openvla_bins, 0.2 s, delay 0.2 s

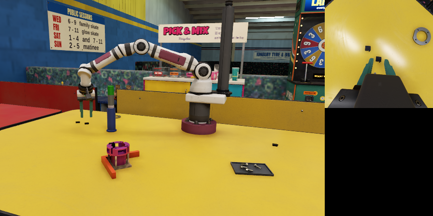R -390 35 1236, -15 84 52, 94 -4 33, 32. Camera 340, 2 -98 -20

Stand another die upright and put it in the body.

128 128 128 128 128 128 103
